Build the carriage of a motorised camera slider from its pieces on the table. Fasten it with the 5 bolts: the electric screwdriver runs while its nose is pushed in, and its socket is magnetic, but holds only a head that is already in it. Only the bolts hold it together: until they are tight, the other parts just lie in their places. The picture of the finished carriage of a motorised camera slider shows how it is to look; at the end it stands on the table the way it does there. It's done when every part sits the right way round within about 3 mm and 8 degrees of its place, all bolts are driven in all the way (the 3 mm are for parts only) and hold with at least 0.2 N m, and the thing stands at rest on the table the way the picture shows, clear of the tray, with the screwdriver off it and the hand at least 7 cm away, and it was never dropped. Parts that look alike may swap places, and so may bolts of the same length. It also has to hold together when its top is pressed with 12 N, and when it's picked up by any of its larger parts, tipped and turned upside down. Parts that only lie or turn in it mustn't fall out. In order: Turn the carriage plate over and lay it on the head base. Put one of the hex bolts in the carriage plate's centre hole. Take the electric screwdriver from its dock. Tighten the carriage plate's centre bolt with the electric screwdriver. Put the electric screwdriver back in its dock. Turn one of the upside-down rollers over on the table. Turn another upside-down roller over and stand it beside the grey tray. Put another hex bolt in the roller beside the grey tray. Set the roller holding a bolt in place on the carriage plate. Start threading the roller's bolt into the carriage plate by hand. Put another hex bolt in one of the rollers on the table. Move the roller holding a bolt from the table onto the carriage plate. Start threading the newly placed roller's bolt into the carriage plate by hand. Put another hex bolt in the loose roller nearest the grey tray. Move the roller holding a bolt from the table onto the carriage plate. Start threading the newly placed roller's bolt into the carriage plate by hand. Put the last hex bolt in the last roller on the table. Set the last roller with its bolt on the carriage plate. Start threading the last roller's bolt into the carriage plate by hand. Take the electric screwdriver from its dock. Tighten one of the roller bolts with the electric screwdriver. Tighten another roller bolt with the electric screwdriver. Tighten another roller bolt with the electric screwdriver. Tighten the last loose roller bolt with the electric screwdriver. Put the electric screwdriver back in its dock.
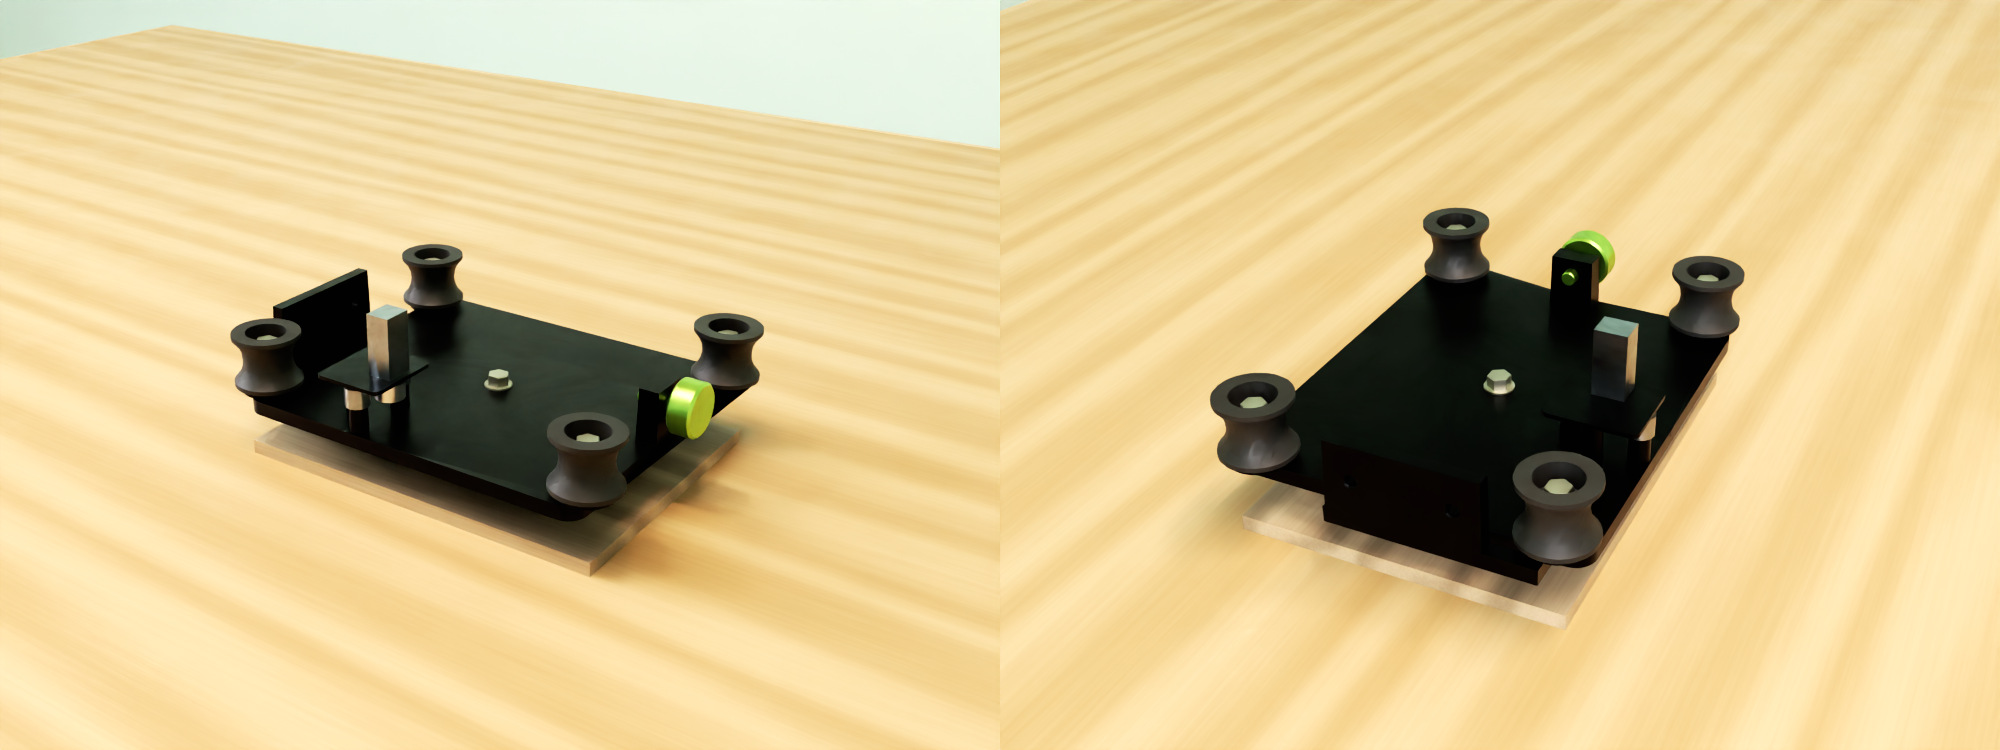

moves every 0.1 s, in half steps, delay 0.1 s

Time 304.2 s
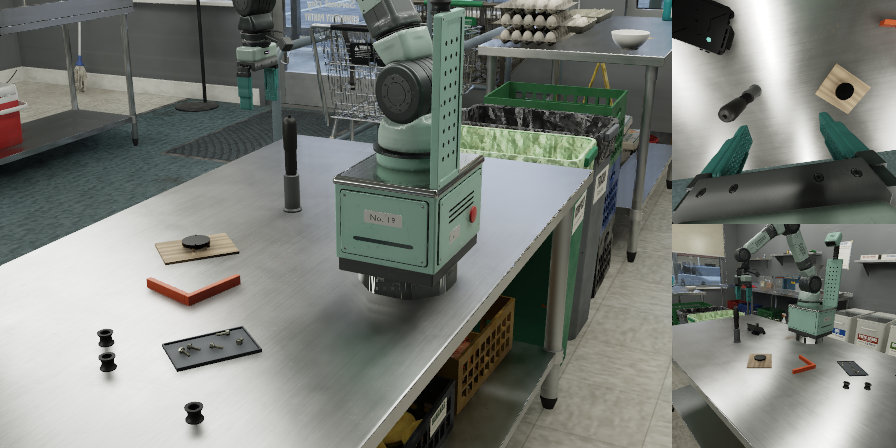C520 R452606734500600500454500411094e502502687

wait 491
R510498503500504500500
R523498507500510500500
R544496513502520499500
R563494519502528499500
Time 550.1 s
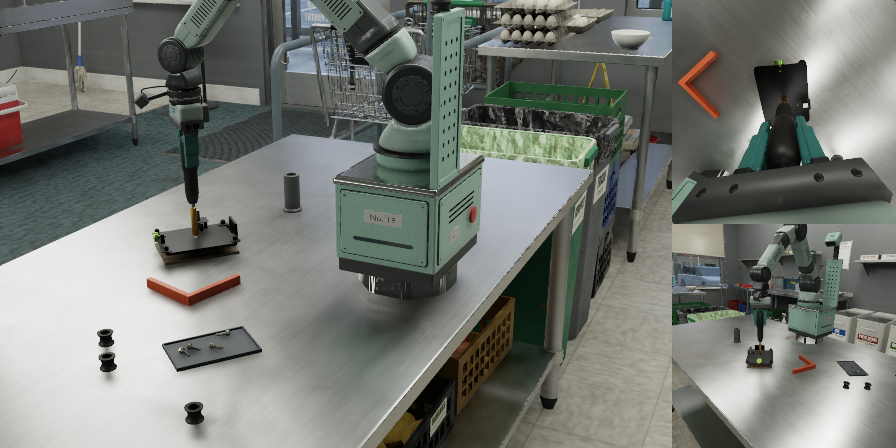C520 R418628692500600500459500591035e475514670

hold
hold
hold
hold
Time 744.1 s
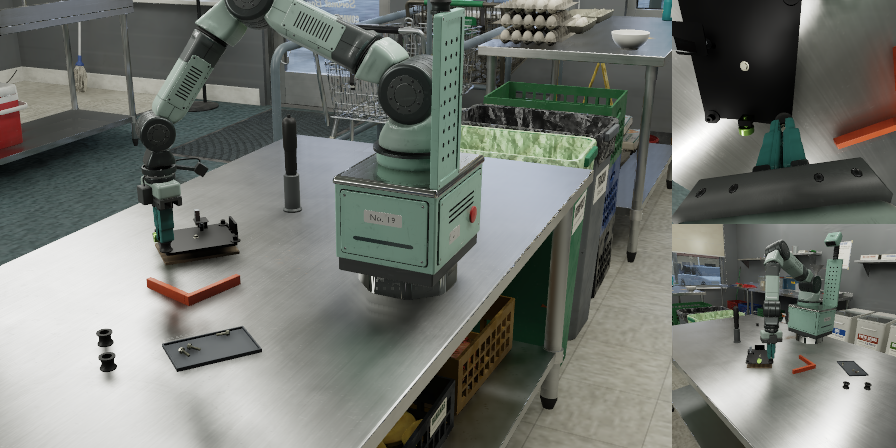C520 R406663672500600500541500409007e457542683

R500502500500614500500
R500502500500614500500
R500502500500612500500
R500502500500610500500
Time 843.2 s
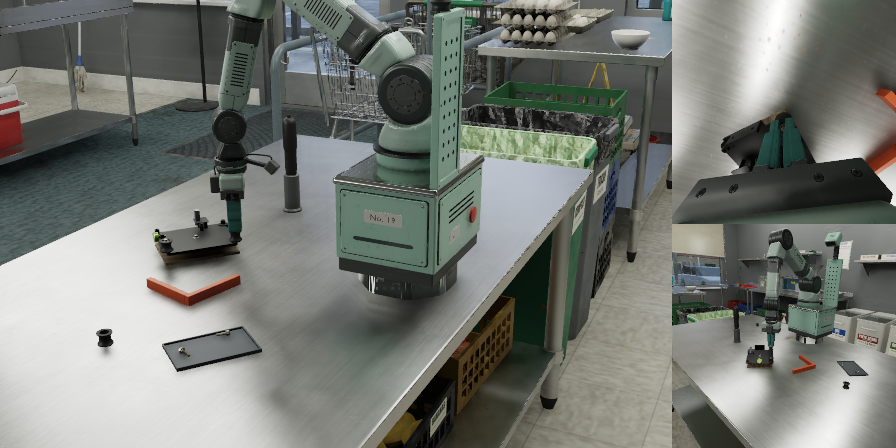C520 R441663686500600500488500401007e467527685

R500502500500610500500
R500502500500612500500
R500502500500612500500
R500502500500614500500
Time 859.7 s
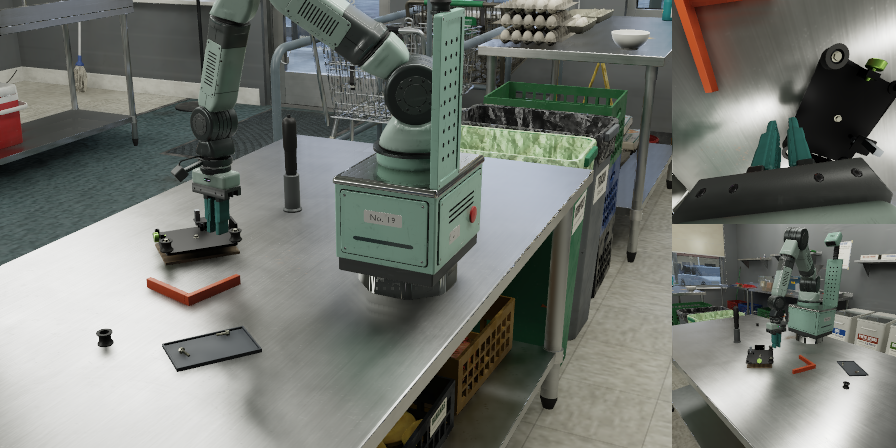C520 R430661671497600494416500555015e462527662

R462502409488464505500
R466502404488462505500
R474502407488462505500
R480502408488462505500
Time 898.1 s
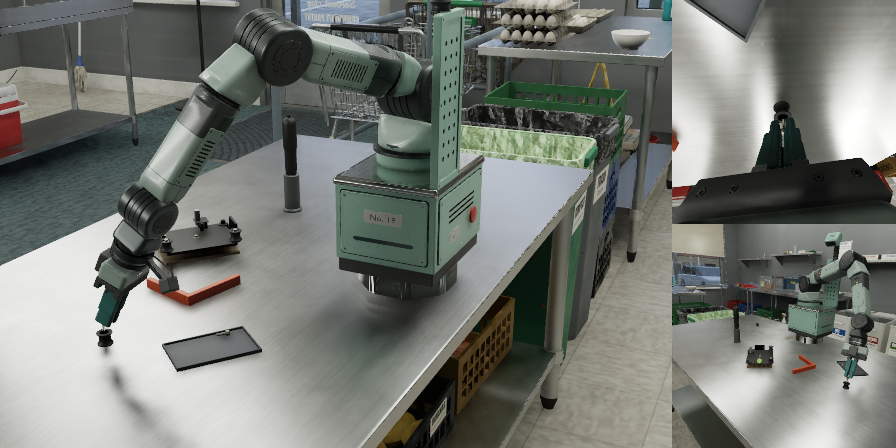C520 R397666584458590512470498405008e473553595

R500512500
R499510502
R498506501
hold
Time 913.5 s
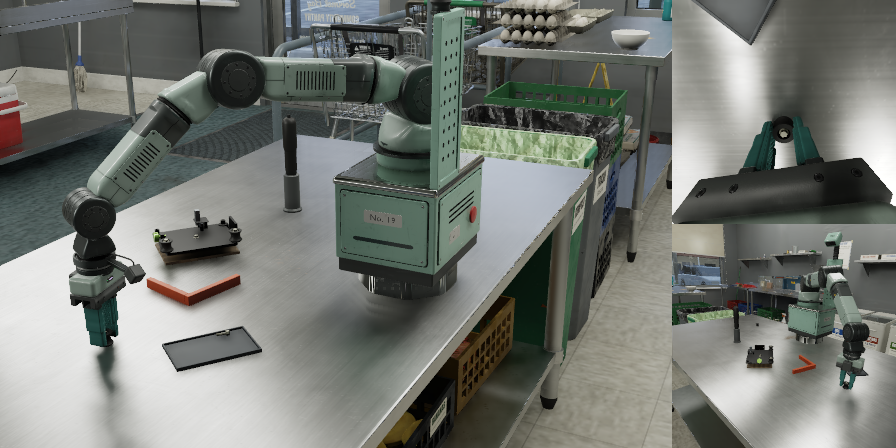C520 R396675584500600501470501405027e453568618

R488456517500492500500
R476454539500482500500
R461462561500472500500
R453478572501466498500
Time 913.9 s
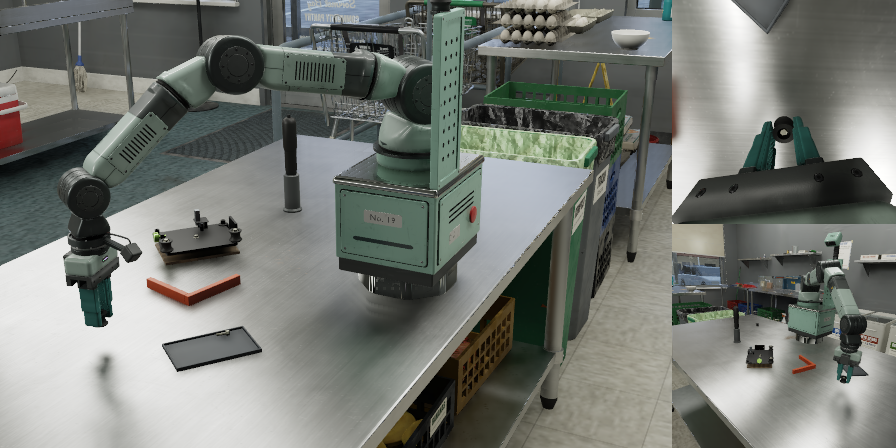C520 R391666591500600500481500402027e451562624

R450490577501464498500
R452496577500462500500
R459496575500462500500
R464494577500462500500
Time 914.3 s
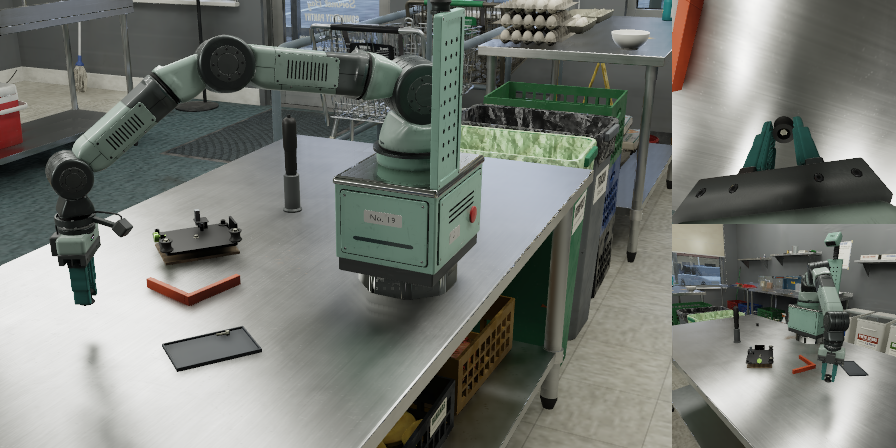C520 R382664607500600501507501400027e447566634

R473492575500462500500
R480494580500462500500
R490494581500462500500e493486565
R496492584500462500500
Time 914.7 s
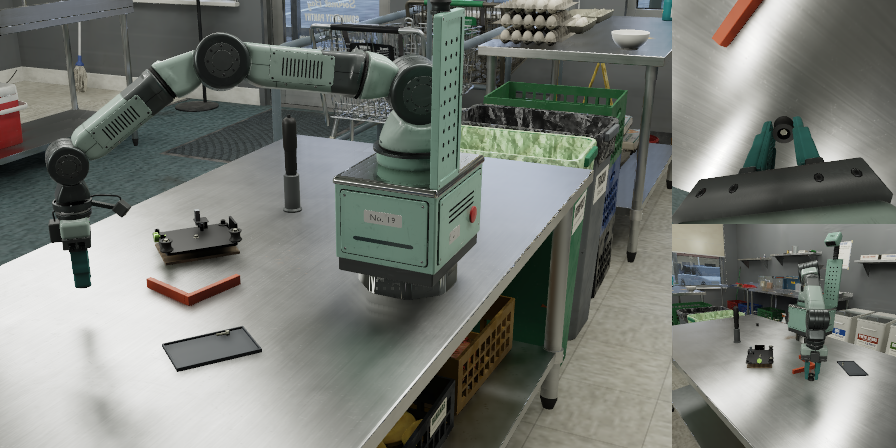C520 R378663624500600500534500406027e445565646

R501492582500462500500
R501492582500462500500
R503494580500462500500
R500492577500462500500
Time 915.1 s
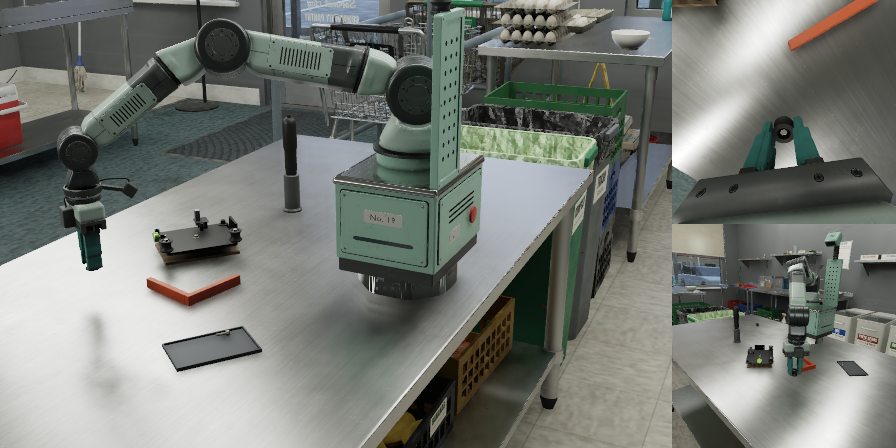C520 R378661640500600500558500418027e446561658

R499492581500462500500
R501494580500462500500
R505494581500462500500
R509492580500462500500
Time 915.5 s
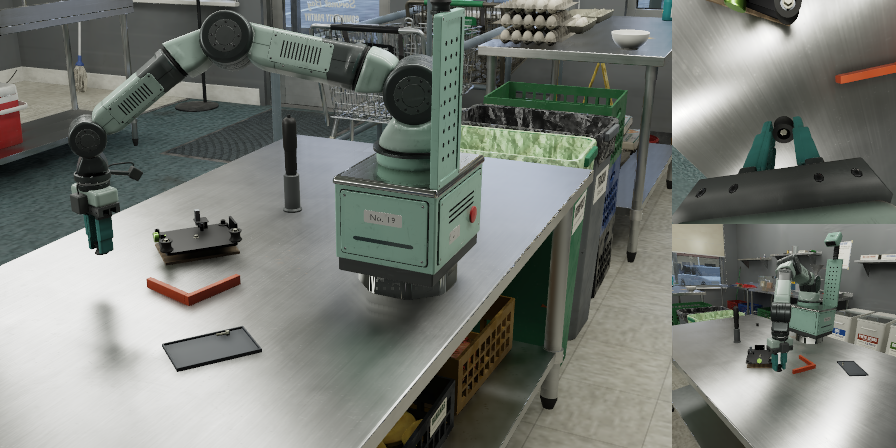C520 R378660657500600500578500438027e447559670

R515490582500462500500
R521492584500462500500
R529494584500462500500
R537496578500462500500
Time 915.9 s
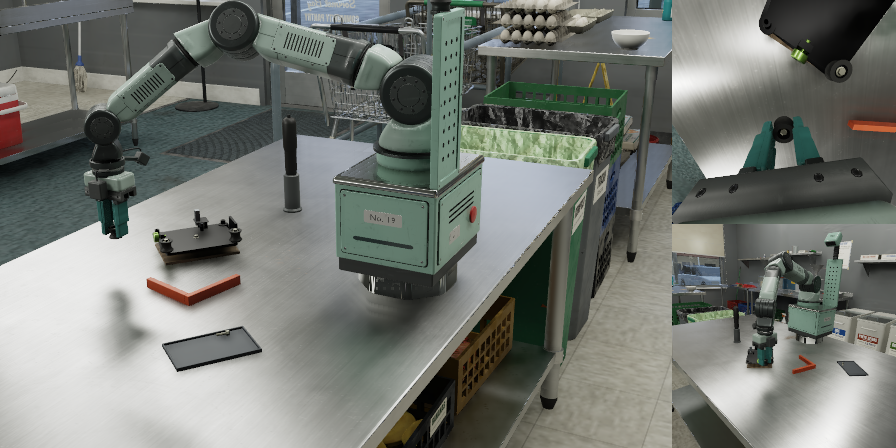C520 R383659673500600500592500461027e451556682

R543494580500462500500
R548494583501462498500
R547494575501466498500
R541494566500470500500
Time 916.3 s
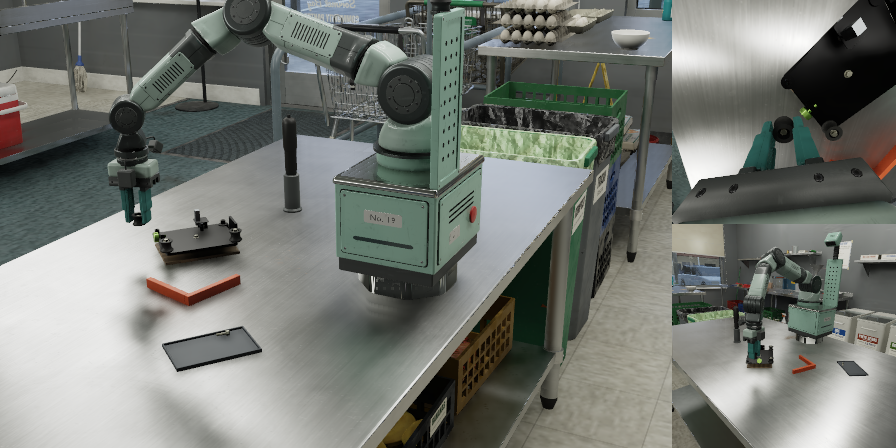C520 R392657689500600500599500486027e457551694

R529504548500478500500
R517516526500488500500
R508520507
hold
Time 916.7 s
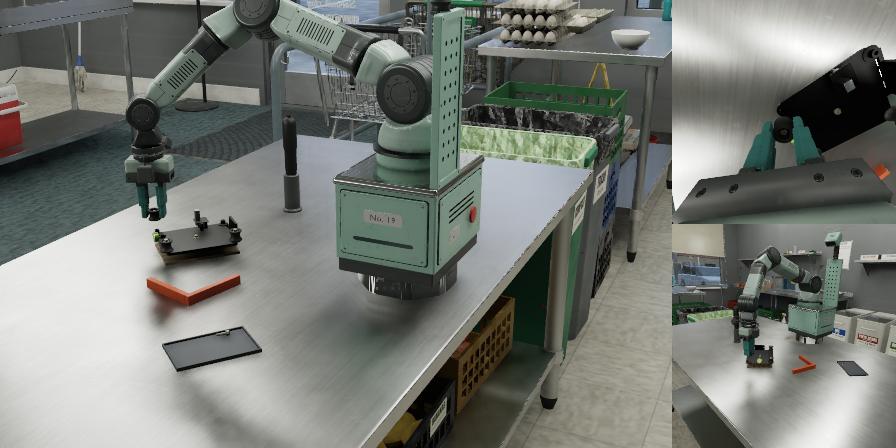C520 R396660696500600500600500497027e460551699

hold
hold
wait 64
R499504502
R498514508
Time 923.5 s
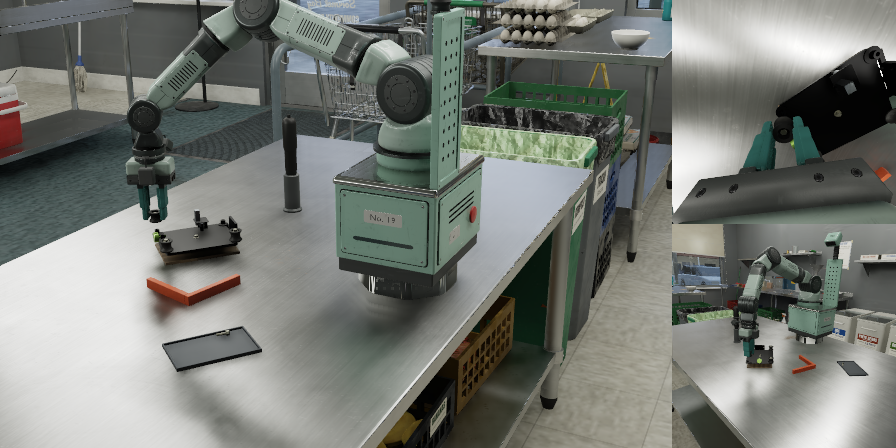C520 R396660696500600500600500497027e460551699

R498522512
R499522510
R499516504
R500510500
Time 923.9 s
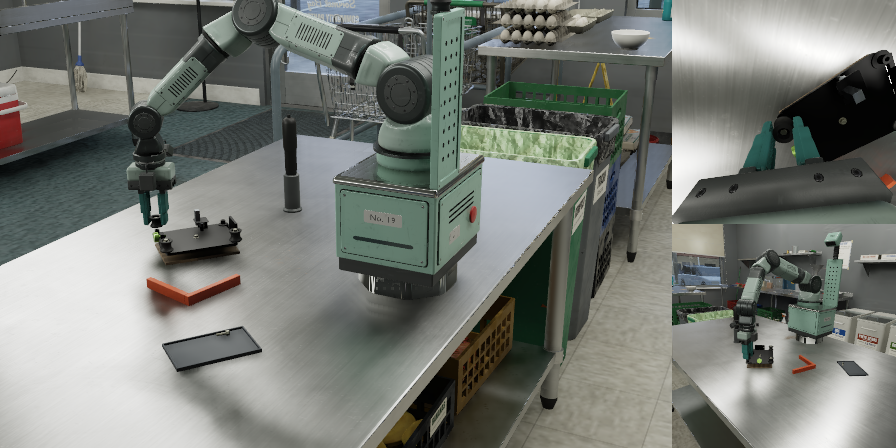C520 R396664698500600500600500497027e459554700

R500510500
R500508500
R500506500
R501504498
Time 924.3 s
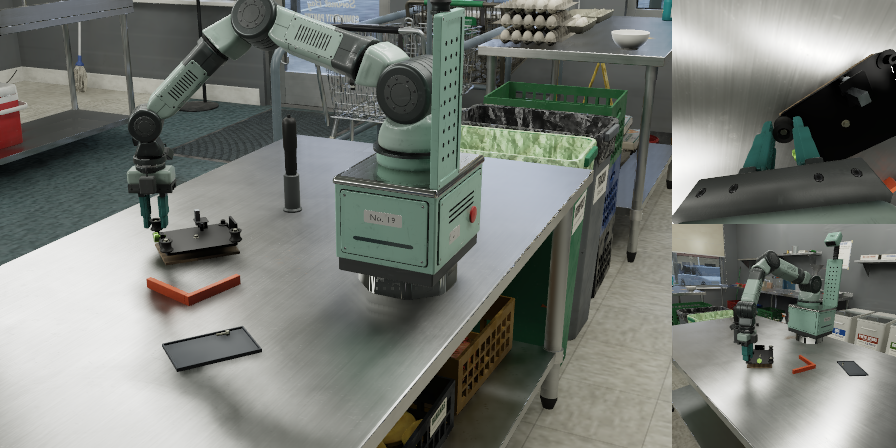C520 R396665698500600500600500497027e459555700

R500506500
R500506500
R499508502
R500508500
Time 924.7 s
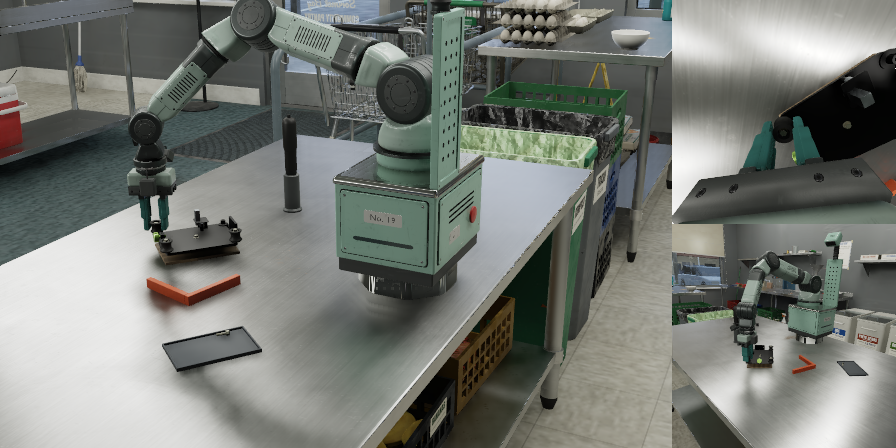C520 R396667698500600500600500497027e459556700

R500508500
hold
hold
hold
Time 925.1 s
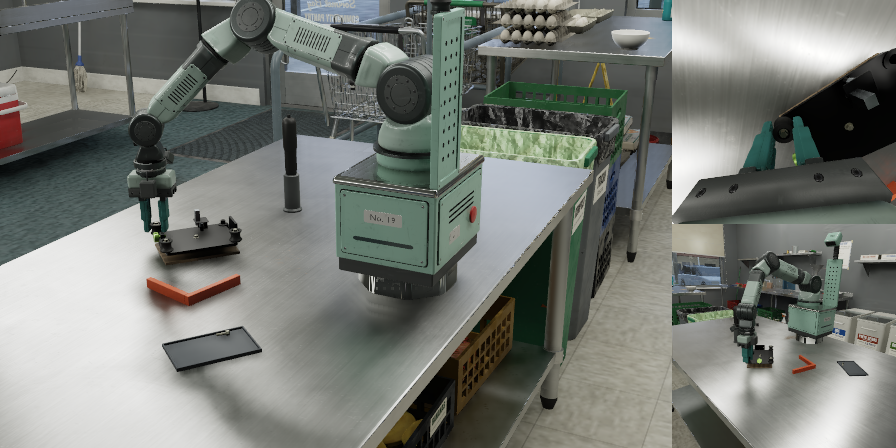C520 R396667698500600500600500497027e458557700

hold
hold
hold
hold
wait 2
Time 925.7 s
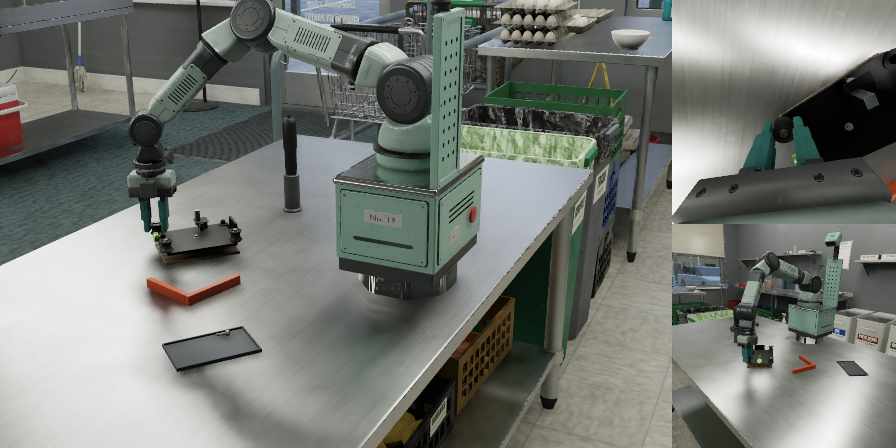C520 R396667698500600500600500497027e458557700

hold
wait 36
R500502500500500500515
R500502500500500500509
hold
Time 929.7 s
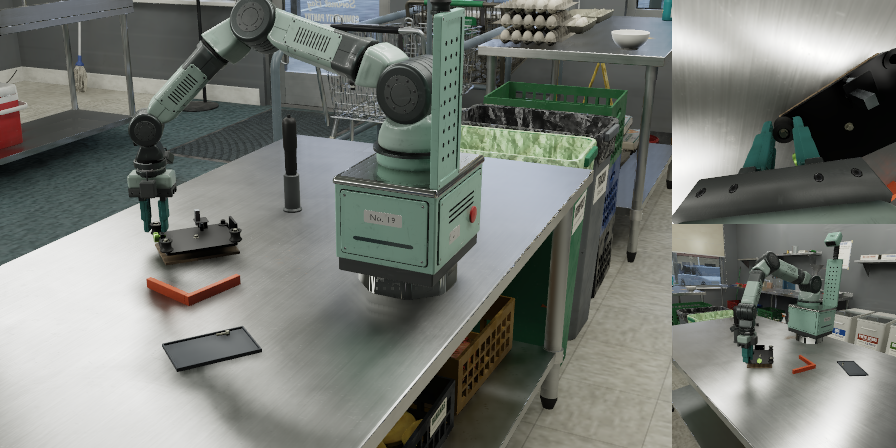C520 R396668698500600500600500497036e458557700

hold
R500498500
R500484500
R500470500
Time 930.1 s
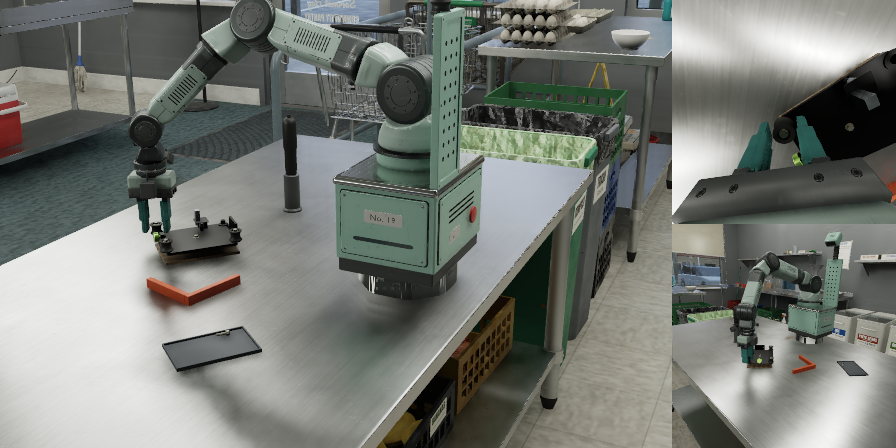C520 R396668698500600500600500497036e459556700

R500466500
R501474498500494500495
R501486498500462500500
R500496500500428500495
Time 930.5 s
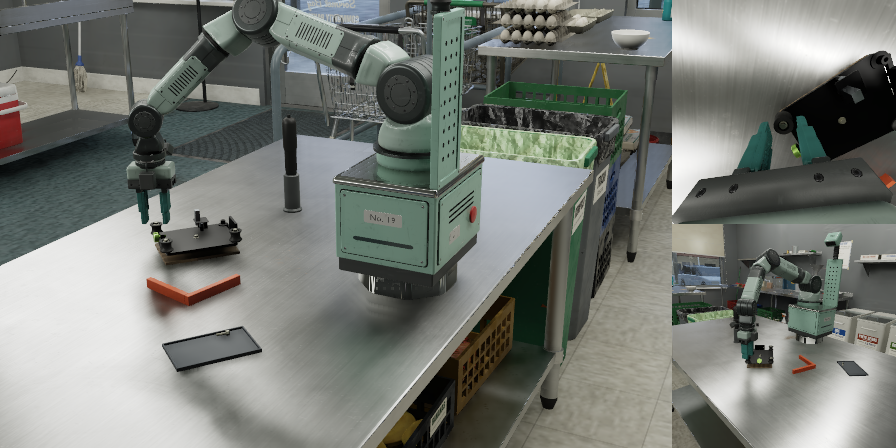C520 R396662698500600500600500501031e460553701

R502500501500410500500
R500500500500406500496
R500500500500406500500
R498502499500404500500
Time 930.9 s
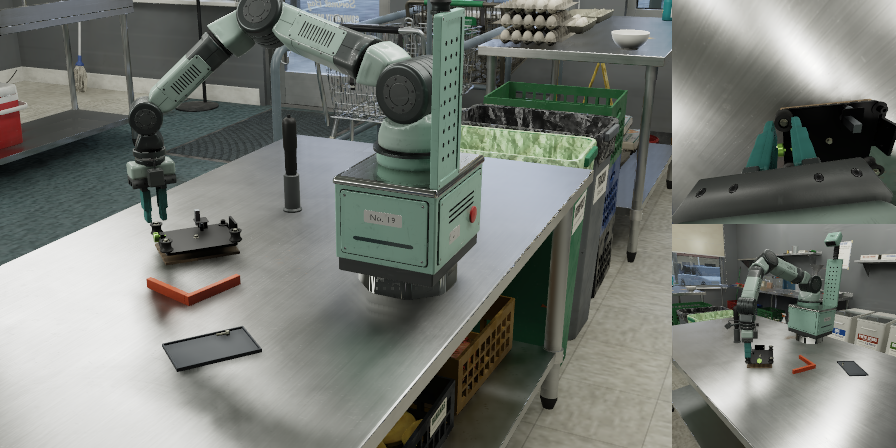C520 R396661698500600500581500559022e462555705

R499500502500404500500e511522526
R499500502500406500500
R499500502500408500500
R498500499500412500500
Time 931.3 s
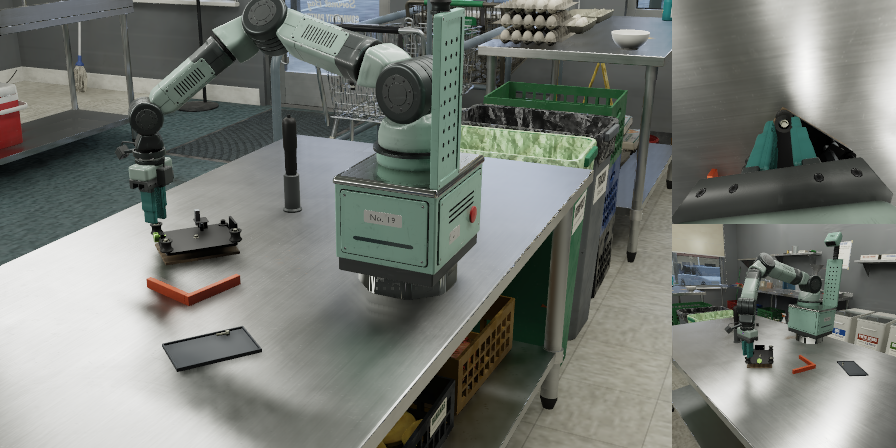C520 R396661698500600500526500597022e464559710

R500504500500444500500
R500508500500478500500
R501510498
R500508500
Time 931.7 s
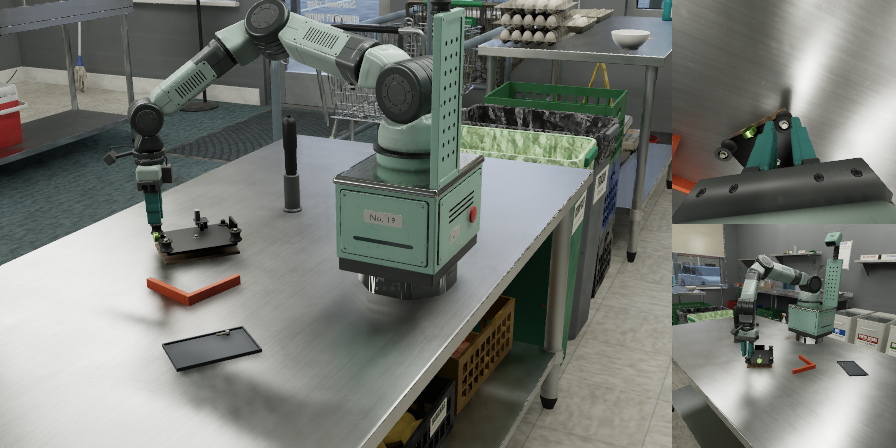C520 R396662698500600500492500600022e464561711

R502504501
R502504501
hold
hold
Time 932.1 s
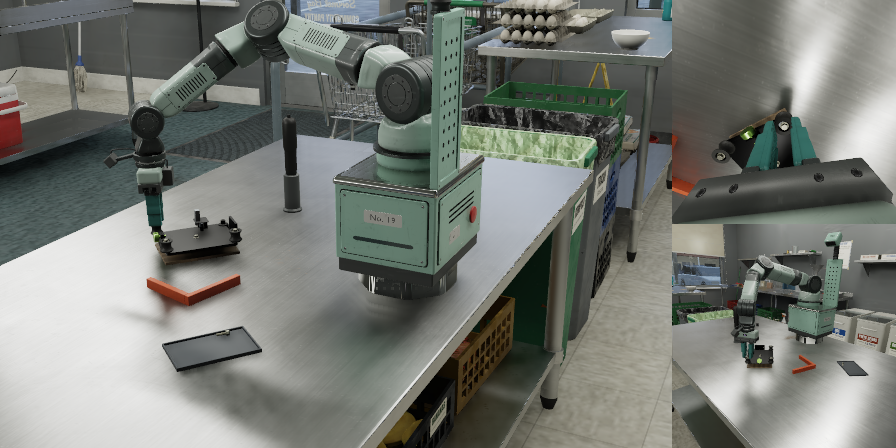C520 R396663698500600500492500600022e464562711

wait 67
R500500500500500500495
hold
hold
R500500500500500500495
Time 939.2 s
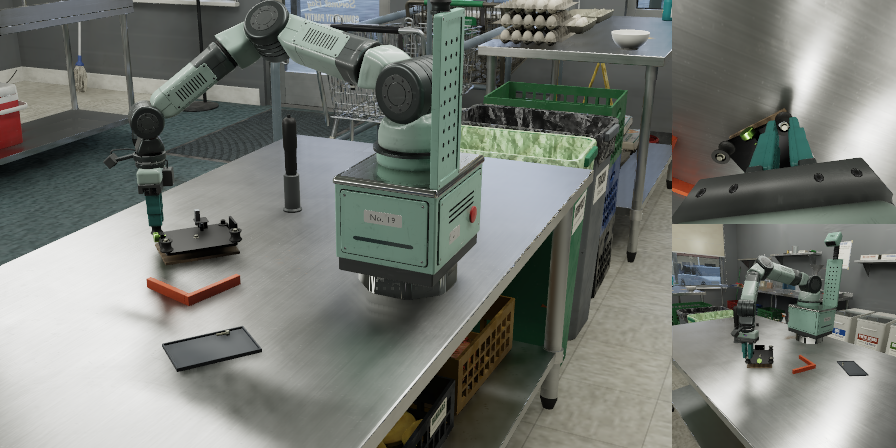C520 R396663698500600500492500600017e464562711

hold
R500500500500500500497
hold
R500500500500500500497
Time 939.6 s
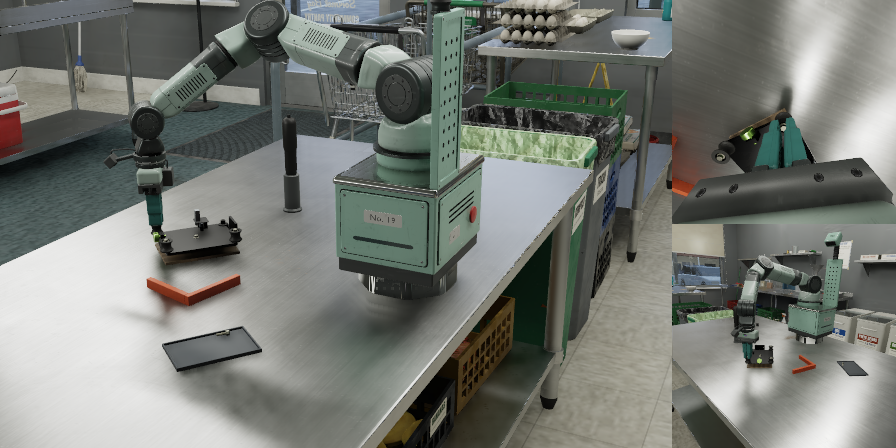C520 R396663698500600500492500600009e464562711

hold
hold
R500500500500504500500
R500502500500518500500
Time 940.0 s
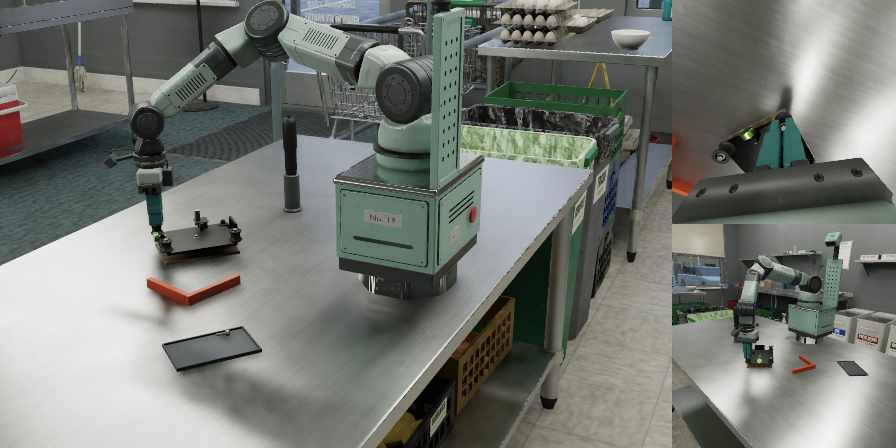C520 R396663698500600500493500600007e464562711

R500502500500538500500
R500504500500570500500
R500504500500596500500
R500504500500610500500
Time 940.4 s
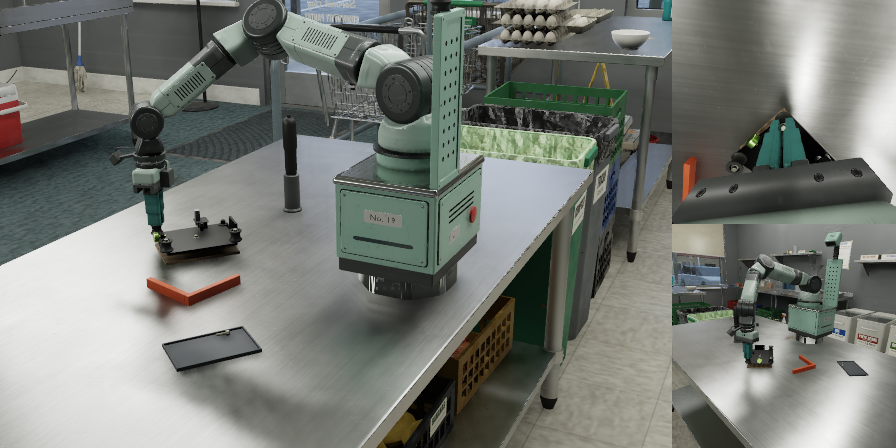C520 R396663698500600500537500593007e463559708

R500502500500612500500
R500502500500614500500e491486481
R500502500502612501500
R500502500500610500500
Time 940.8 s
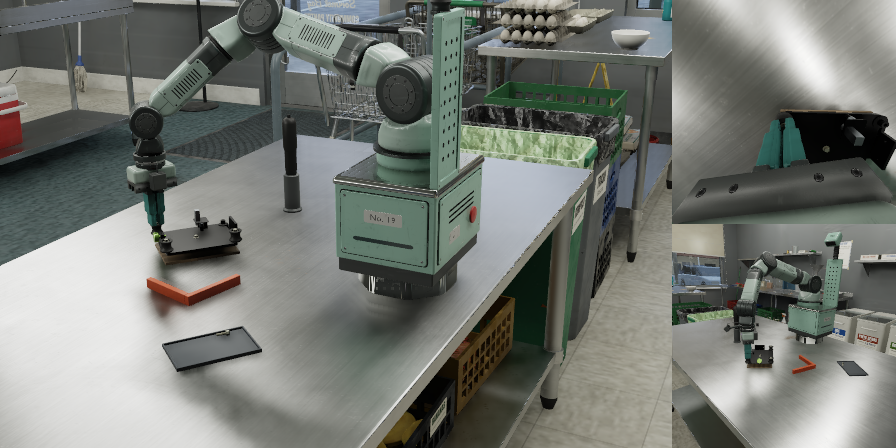C520 R396664698500600500592500539007e461556704

R500502500500612500500
R500502500500614500500
R502502501501610498500
R500502500501612498500
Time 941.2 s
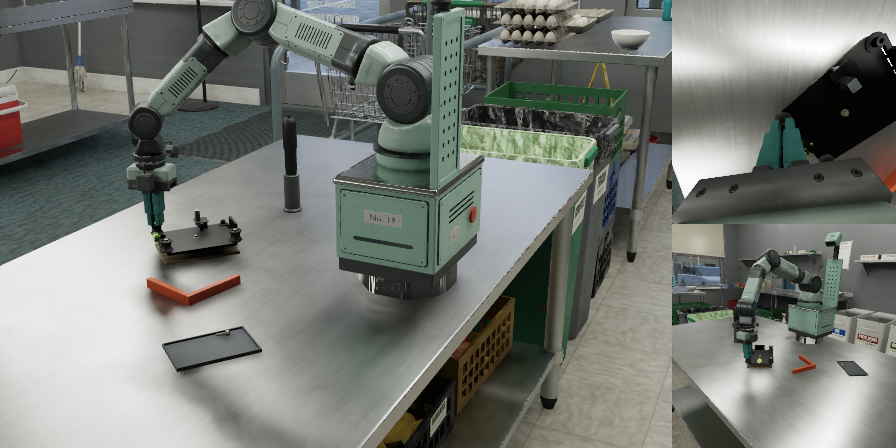C520 R396664698500600500592500462007e459553698

R500502500500612500500
R500502500500614500500
R500502500500612500500
R501502498500612500500
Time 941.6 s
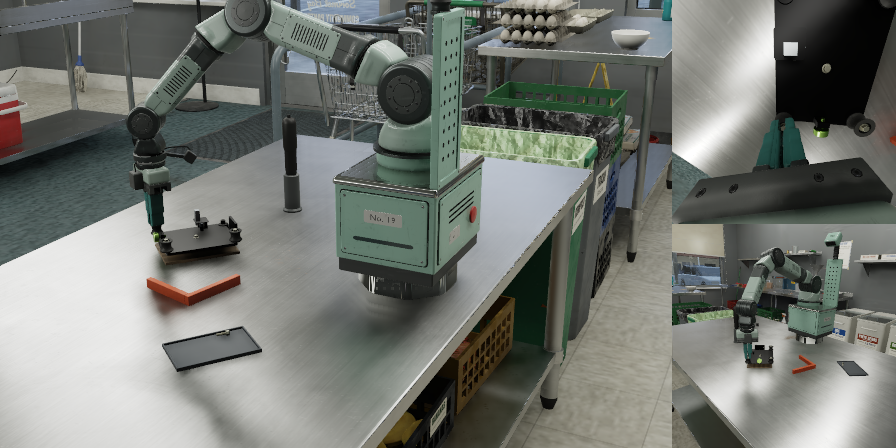C520 R396664698500600500538500407007e456550691

R501502498500612500500
R501502498500612500500
R500502500501610498500
R500502500500612500500
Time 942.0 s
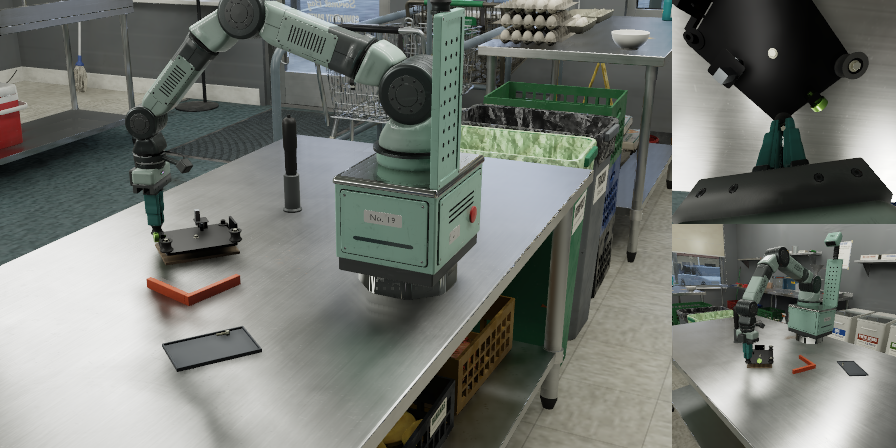C520 R396664698500600500460500408007e454549684

R500502500500612500500
R500502500500610500500
R500502500500612500500
R500502500500612500500
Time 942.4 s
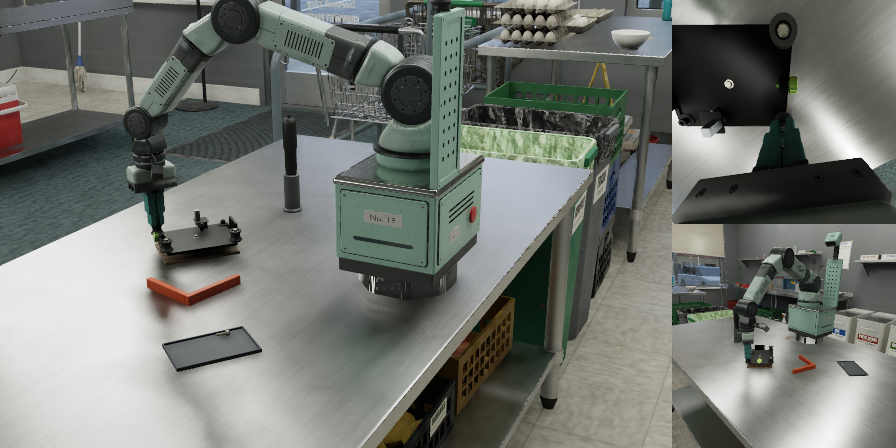C520 R396664698500600500407500464007e452549677

R500502500500614500500
R500502500500612500500
R500502500500610500500
R500502500500612500500
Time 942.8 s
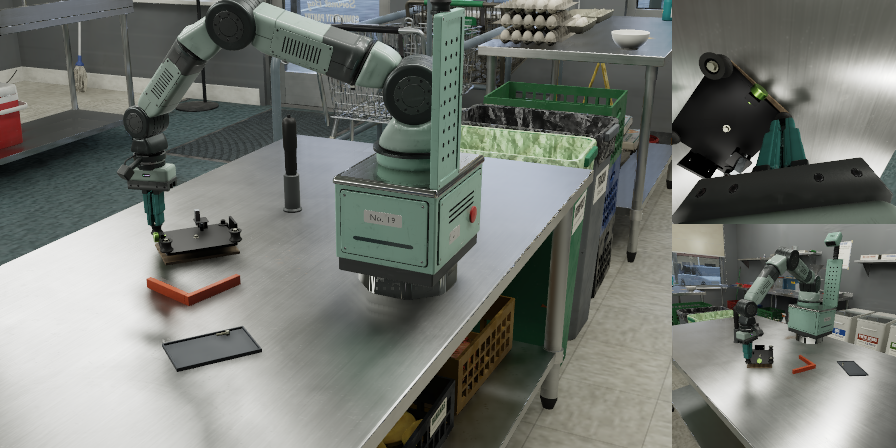C520 R396664698500600500409500541007e450550670

R501502498501612498500e492510470
R501502498501612498500
R501502498500612500500
R501502498500614500500
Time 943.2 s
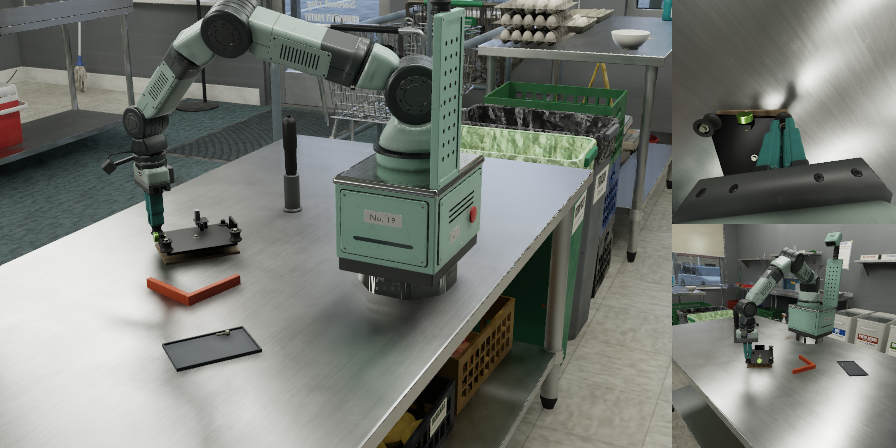C520 R396664698500600500467500594007e448552664

R501502498500600500500
R500502500500564500500
R500502500500524500500
hold
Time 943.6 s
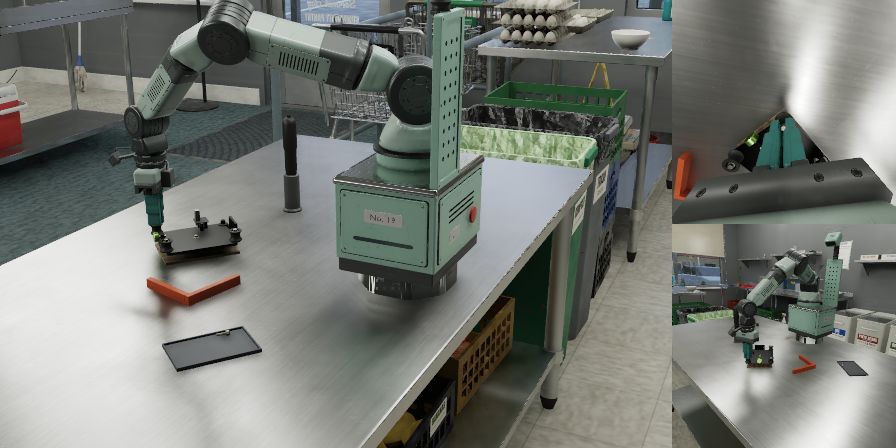C520 R396664698500600500514500599007e448554660

hold
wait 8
R500500500
hold
R500500500500498500505
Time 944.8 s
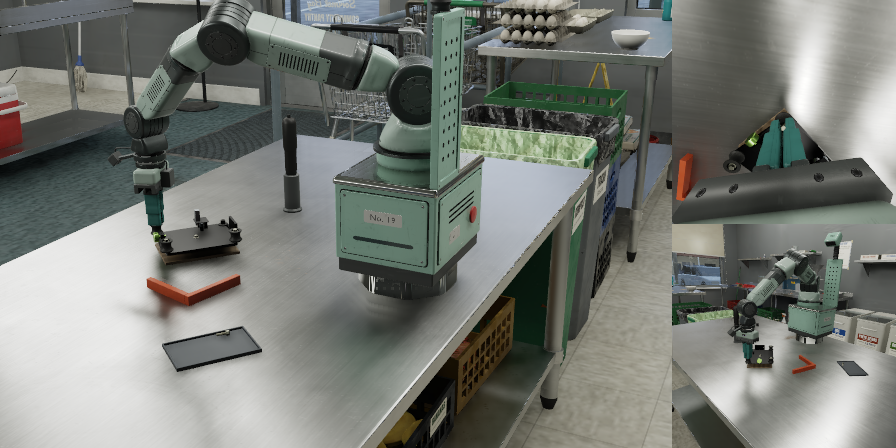C520 R396664698500600500514500599007e448554660

R500500500500500500504
hold
R500498500
R500494500500500500507
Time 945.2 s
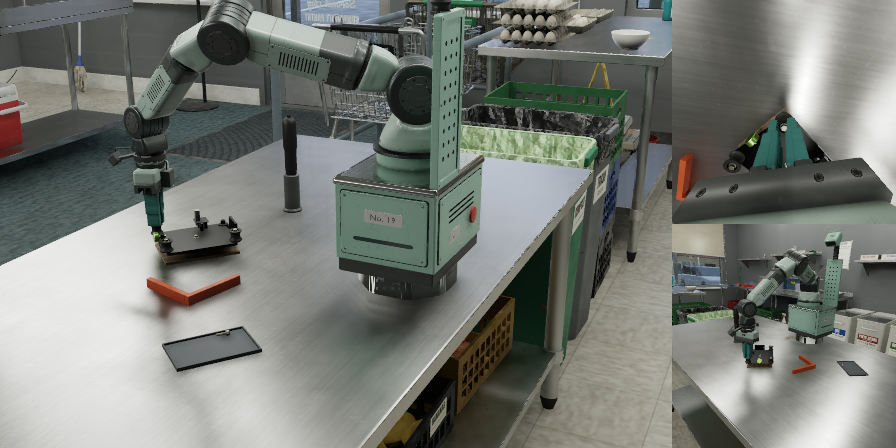C520 R396664698500600500514500599011e448554660

R500490500
R500486500
R500484500
R500488500
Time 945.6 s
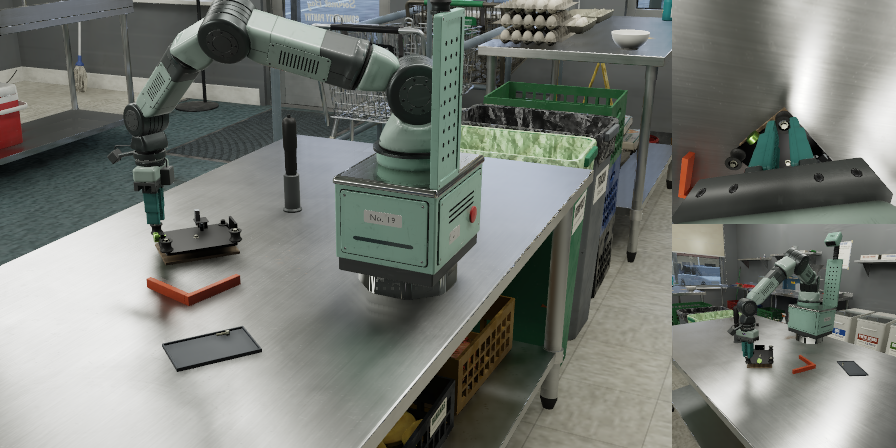C520 R396661698500600500514500599018e448552660

R500494500
hold
hold
hold
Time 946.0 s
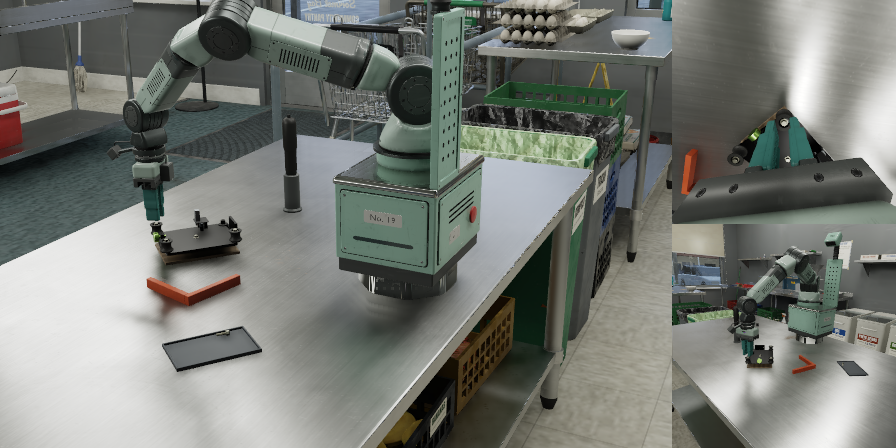C520 R396660698500600500514500599018e448552660

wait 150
R500500500500494500500
R500500500500460500500
R499500502500420500500
R499498502500394500500
R500498500500390500500
